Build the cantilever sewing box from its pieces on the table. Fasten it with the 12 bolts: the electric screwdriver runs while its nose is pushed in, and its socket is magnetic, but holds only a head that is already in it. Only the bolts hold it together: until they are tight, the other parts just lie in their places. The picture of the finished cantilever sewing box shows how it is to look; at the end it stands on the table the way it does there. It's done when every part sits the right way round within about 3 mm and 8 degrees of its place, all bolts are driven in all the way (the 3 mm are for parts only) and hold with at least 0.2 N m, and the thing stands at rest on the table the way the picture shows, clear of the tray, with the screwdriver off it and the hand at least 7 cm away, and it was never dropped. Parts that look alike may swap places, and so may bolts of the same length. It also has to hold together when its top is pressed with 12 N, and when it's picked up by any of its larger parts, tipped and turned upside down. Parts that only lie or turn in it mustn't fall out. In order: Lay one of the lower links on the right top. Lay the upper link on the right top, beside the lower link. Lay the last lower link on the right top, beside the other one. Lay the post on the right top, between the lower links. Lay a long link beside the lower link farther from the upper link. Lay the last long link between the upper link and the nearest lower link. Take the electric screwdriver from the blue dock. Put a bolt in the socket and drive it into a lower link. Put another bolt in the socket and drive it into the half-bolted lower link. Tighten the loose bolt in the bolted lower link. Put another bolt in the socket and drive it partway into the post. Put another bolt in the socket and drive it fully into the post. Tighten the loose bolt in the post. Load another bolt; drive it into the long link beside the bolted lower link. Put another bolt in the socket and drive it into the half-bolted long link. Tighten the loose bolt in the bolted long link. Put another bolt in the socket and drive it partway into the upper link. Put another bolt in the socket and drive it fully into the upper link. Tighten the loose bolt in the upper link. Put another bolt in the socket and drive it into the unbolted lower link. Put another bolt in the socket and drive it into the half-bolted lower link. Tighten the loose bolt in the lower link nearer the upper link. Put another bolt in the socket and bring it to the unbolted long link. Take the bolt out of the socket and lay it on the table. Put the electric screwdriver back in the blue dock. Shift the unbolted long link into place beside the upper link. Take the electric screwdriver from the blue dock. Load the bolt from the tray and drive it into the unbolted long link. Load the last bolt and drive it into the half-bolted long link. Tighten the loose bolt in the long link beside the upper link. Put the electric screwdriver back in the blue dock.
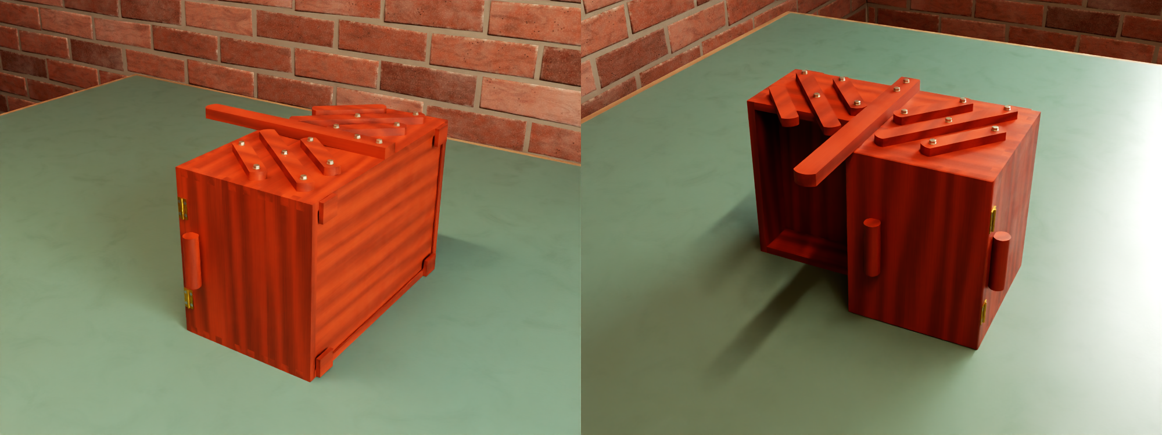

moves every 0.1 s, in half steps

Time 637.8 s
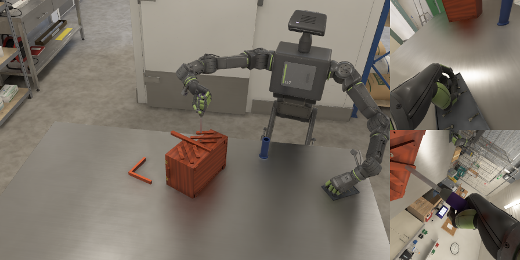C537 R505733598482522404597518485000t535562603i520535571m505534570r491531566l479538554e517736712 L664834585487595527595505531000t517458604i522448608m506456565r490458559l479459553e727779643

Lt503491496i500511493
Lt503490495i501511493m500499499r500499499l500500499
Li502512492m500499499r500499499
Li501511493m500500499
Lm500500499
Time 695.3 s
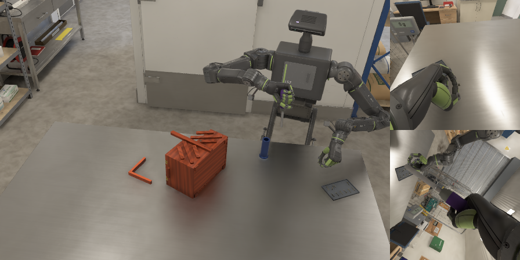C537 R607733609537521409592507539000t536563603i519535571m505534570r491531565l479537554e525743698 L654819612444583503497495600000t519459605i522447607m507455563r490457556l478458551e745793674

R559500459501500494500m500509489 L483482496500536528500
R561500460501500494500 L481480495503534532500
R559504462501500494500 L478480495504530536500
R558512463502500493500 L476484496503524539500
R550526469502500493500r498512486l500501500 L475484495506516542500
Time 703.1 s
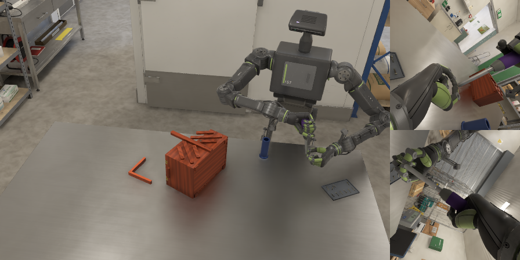C537 R631760593540517410592494539000t536563603i520535571m505534570r491531565l479538555e542763683 L633802610402508519518486597000t518459606i521447608m507455566r490458558l478459553e744793672

Ll500499499
Lt502488492i501512492m500500499r500499499
Lm500500499r500499499l500499499
hold
Lm500499499r499500499
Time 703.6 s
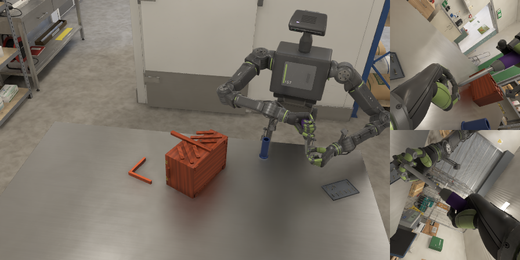C537 R631760593540517410592494539000t536563603i520535571m505534570r491531565l479538555e542763683 L633802610402508519518486597000t518459606i520447608m507455564r490457557l478458552e744793672

Rm501509489
hold
hold
hold
Rr498512487
hold
Rm500509489
Lt502488492
hold
hold
hold
Rr499512487
Rm499509489
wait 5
Ri501509487m500509489 L498494501
L497492503
L497492503
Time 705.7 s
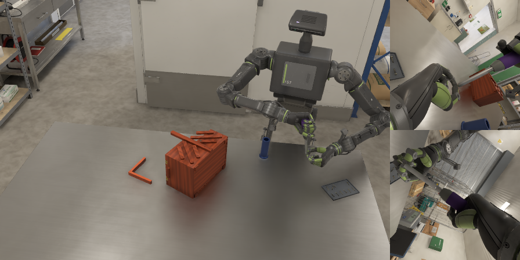C537 R631760593540517410592494539000t536563603i519535571m505534570r491531565l479538555e542763683 L633802610402508519518486597000t518459606i520447608m507455563r489457556l478458551e745793671

L497490503
L497490503
L494490502
L494488502
Rm501509488 L497488503
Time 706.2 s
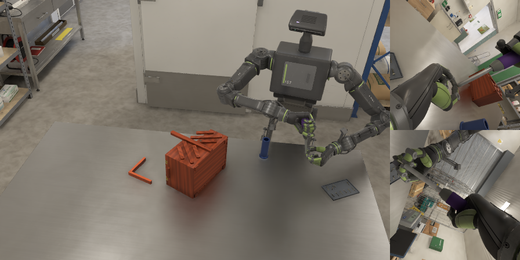C537 R630759593540518410592494539000t536563603i519535571m505534570r491531565l479538555e542762683 L632800610402508519518486597000t518459606i520447608m507455563r489457556l478458551e745791670

L497488503
L496488501t503488493
hold
Li502512491
hold
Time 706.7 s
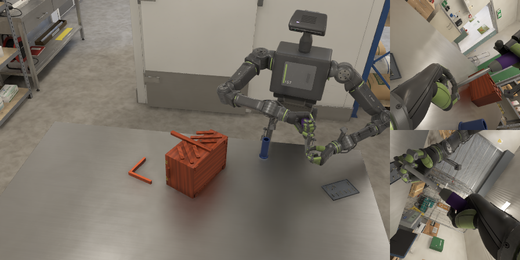C537 R630759593540518410592494539000t536563603i519535571m506534570r491531565l479538555e542762683 L632799611402508519518486597000t518459606i520447608m507455563r489457556l478458551e745791669

hold
Lt504488493
Ri502509486 L501496502
L501500502
L501506502
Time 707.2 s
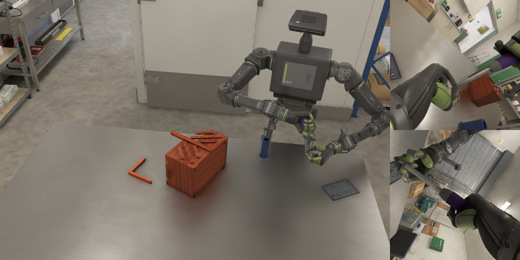C537 R630759593540518410592494539000t536563603i520535571m506534570r491531565l479538555e542762683 L632800611402508519518486597000t517459606i519447608m507455563r489457556l478458551e745791669

L501506502
Rr500512486 L503504500
Rm500509489 L501502502
L501502502
hold
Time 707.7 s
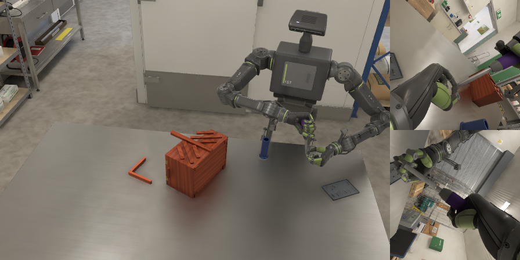C537 R630760593540517410592494539000t536563603i520535571m506534570r491531565l479538554e542763683 L633801610402508519518486597000t518459606i519447608m507455563r489457556l478458551e745792671

hold
Rr499512486
hold
hold
hold
Rm499509489r498512487
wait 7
Rm500509488
hold
hold
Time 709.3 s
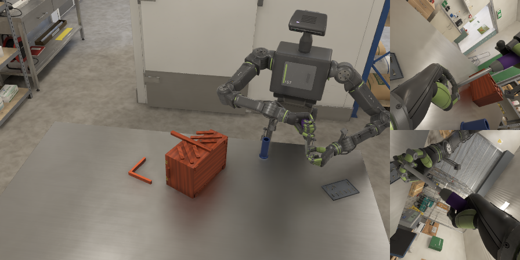C537 R631760593540517410592494539000t536563603i520535571m505534570r491531565l479538555e542763683 L633801610402508519518486597000t518459606i519447608m507455563r489457556l478458551e745792671

hold
Rm501509489
hold
hold
hold
R500496503503500500500
Rl501500499
hold
R498496504
hold
Rm500509489r499512487l501500500
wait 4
Rm499509488
hold
hold
Rl501501501
hold
Lt504489494
Rm500509489
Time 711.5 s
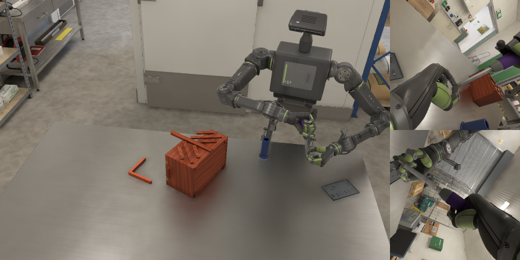C537 R631760593540517410592494539000t536563603i520535571m505534570r491531565l479538555e542763683 L633801610402508519518486597000t519459606i519447608m507455563r489457556l478458551e745792671

Rl501500500
L500498503
L500500503t503488494
hold
hold
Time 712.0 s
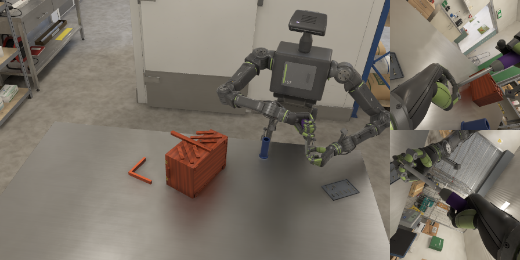C537 R631760593540517410592494539000t536563603i520535571m505534570r491531565l479538555e542763683 L633801610402508519518486597000t520459606i519447608m507455563r489457556l478458551e744793671

Lt502489493
Rm501509489r499512486
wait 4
Rl501499500
hold
Li503512490
Rm500509488l501500500
hold
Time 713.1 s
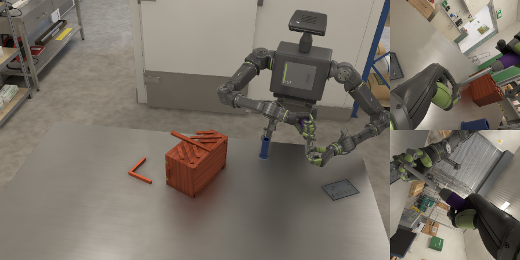C537 R631760593540517410592494539000t536563603i520535571m506534570r491531565l479537555e542763683 L633801610402508519518486597000t520459606i519447608m507455563r489457556l478458551e744793671

Lt501489494
hold
Rl501501500
hold
Rm499509489l500501500
hold
Rr499512487
Rl501500500
hold
hold
Rm500509489
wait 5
Rm501509489
hold
Ri501509486
hold
Rl501499500
hold
Lt500489494
Rm500509489
hold
Li503513490
Rl501501500
hold
hold
hold
Rm499509488
Lt500490495i503512491
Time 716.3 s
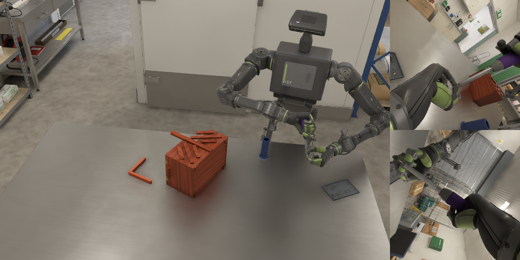C537 R631760593540517410592494539000t536563603i519535571m506534570r491531565l479538555e542763683 L633801610402508519518486597000t519459606i519447608m507455563r489457556l478458551e744793671

Lt500496498i501506496
Ri502509486 Lt500501500i500499500
Lt500503500i500497500
Lt500505500i500495500
Rm500509489r498512487 Lt500504500m500500501
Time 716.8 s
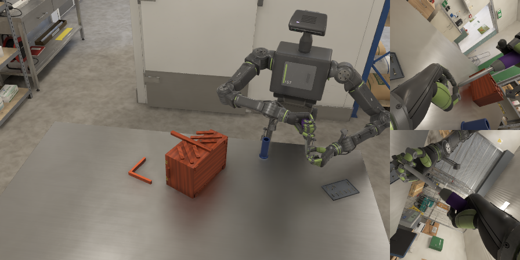C537 R631760593540517410592494539000t536563603i520535571m505534570r491531565l479538555e542763683 L633802610402508519518486597000t519461606i519444608m507455563r489457556l478458551e745793671

Lt499503500m500501505r500502504l500501501
Lm500500506r500501504l501503504
Li499499500m500500506r501503504l501503505
Lt499501500m500500505r500501505l501501505
R498496501500500500500 Lm500501504r500501505
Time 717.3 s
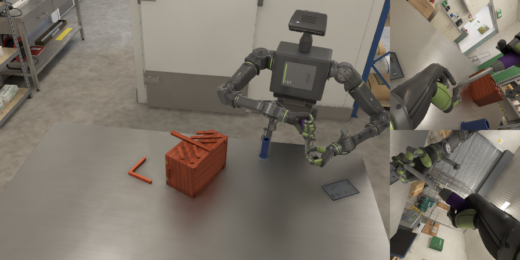C537 R631760593540518410592494539000t536563603i520535571m505534570r491531565l479538555e542763683 L633802610402508519518486597001t518465606i518441608m507455570r490460561l478461556e744793671

Rm501509488 Lm499501504r500499503l500500503
R498498504r499512487 Lr500500502
L500496503
L504496502m500500501r500500501
R500496503 L508496501r500500501
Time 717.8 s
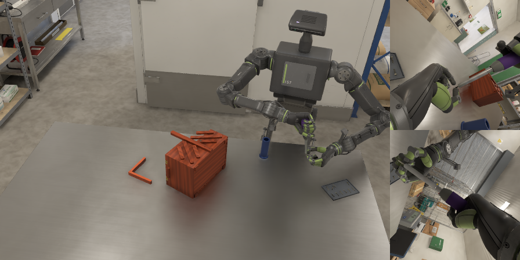C537 R630760593540517410592494539000t536563603i520535571m506534570r491531565l479538555e542763683 L634801610402508519518486597001t518465606i518441608m506456574r490460565l478461559e745793671

L513496500
R500486503500502503500 L518500500
R499470506499502506500 L524504498
R501446507499504511500 L526508491496506495500
R504428507498506517500m500509489 L530510483491514489500
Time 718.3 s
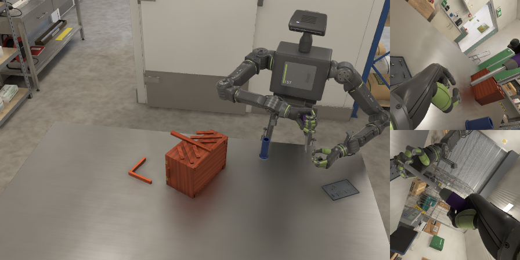C537 R631752594536518409593500537000t536563603i520535571m506534570r491531565l479538555e541755682 L640803608403511522521488597001t518465606i518441608m506456574r490460566l478461559e745795676

R503408510497508521500 L529508476486522486500
R499402511498510523500r499512486 L527506473484526484500
R469416513498510520500 L524502472483528483500
R431442510499510514500 L523502471483528480500
R401472509499508506500l500500499 L520504471482528478500
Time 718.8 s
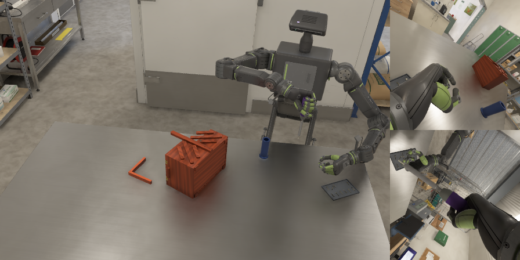C537 R621733596525521405595516528000t536563603i520535571m506534570r491531565l479538555e537728685 L648806601414530542543496590001t518465606i518441608m506456574r490460566l478461559e740795668

R393488508501506502500 L518504472482528478500
R393498508501506502500m499509489 L520506473481528480500
R395498509500506500500 L523506471481528480500
R400500510500506500500l501500500 L523506471482526481500
R395500509500506500500 L523504471481526480500
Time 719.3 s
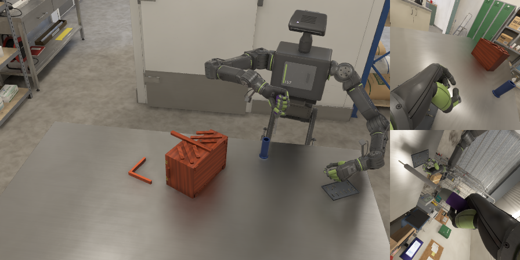C537 R593733598520521404596516523000t536563603i520535571m505534570r491531565l479538554e525736698 L654809593434552554564501577001t518465606i518441608m506456574r490460566l478461559e733789655

R394498507500506500500 L521506472479524478500
R393498508501506502500 L521508469477524478500
R397498507501506502500 L520510468477522478500
R397498507500506500500m500509489 L522510467477520478500t500499500i500501500
R398500509502506499500 L524512467475518479500
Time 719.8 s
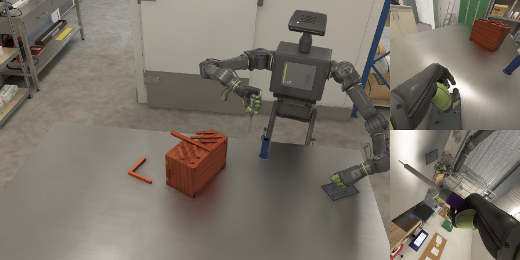C537 R564734599515521403597516518000t536563603i520535571m505534570r491531565l479538554e519741708 L661813584459575552579501561001t518465606i518441608m506456574r490460566l478461559e725781644

R398500509503506500500 L524514467472518479500
R397498507501506502500 L526516466469516479500
R396500506500506500500r499512487l501500501 L526516466471514480500
R397500504500506500500 L526520466471514480500
R399500506501508502500m501509489 L526524466469514481500
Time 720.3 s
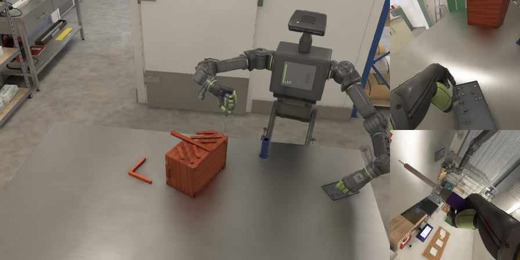C537 R535734601510521403598516513000t536563603i520535571m505534570r491531565l479538555e517743712 L669819573481592534588501548000t518464606i518441608m506456574r490460566l478461559e720776638

R421506505 L519530476477510485500
R453514505 L511536488488504492500
R481516502502502499500 L506532498495502497500
R496514501 L503524500
R501506502l501501500 L500512503
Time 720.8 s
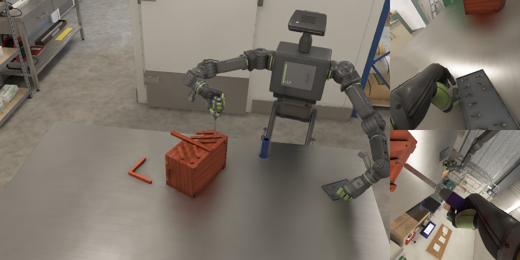C537 R525738601508521403598516511000t536563603i520535571m506534570r491531565l479538555e517744712 L671827570487596526589500545000t518464606i518441608m506456574r490460566l478461559e717777638

L501504504
hold
Rm500509489
hold
hold
hold
Rm499509488
hold
Rl500500499
hold
Ri501509487
hold
hold
Rm500509489
hold
Rl501499500
hold
hold
hold
Rl501500500
Rm501509489
hold
Rl501501500
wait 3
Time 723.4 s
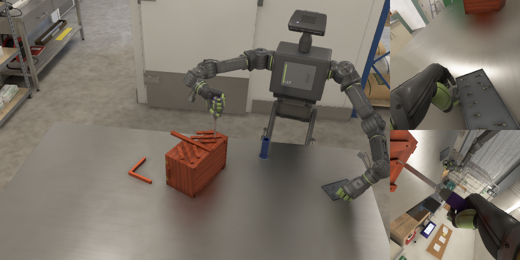C537 R525739601507521403598516511000t536563603i520535571m506534570r491531565l479538554e517744712 L671828570487596526589500545000t518464606i518441608m506456574r490460566l478461559e717777638

Ri502509487
Rm500509489
hold
R503498500
R502500496
R501502492
R502502490m499509489
R502502493
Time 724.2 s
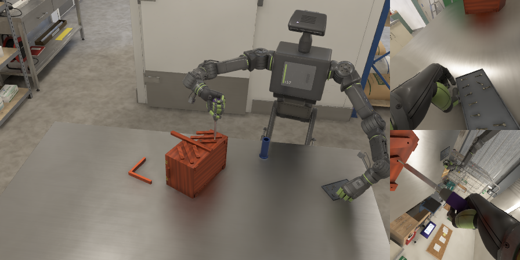C537 R525740599507521403598516511000t536563603i520535571m506534570r491531565l479538554e518744710 L671828570487596526589500545000t518464606i518441608m506456574r490460566l478461559e717777638

R503500497
R503498500
R501498502
Rr498512487
R501500502
R503500503i501509486l501500501
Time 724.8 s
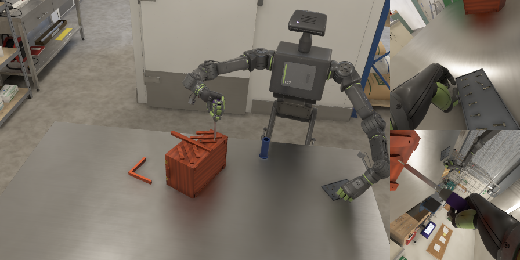C537 R525740598507521403598516511000t536563603i520535571m505534570r491531565l479538554e518744709 L671828570487596526589500545000t518464606i518441608m506456574r490460566l478461559e717777638

R503500503m500509489
hold
R503500503r499512487
R503502503
R501496502m501509489
